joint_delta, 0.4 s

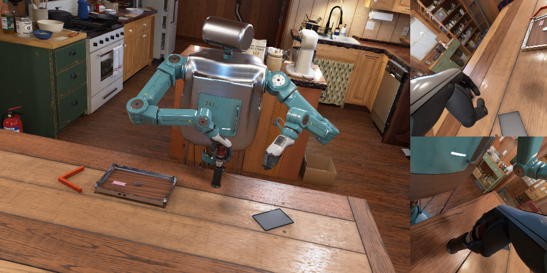R joints 67 21 -85 119 67 -62 -11, 284 49 136, 3 -2 -100, -24 97 -3, 25, tips 16 26 124, 24 66 125, 6 66 124. L joints 42 54 -25 120 63 -81 12, 475 251 242, 0 0 -100, -86 51 0, 2, tips 18 -35 107, 18 -60 108, 7 -43 74. Torso joints 319. Base. Camera 1663 115 911, -89 -9 -44, -16 98 12

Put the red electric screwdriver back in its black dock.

R497503499499498502498485t503533487i497487496m500486494 L500500500500500500500501t500499500i500500500m500500500
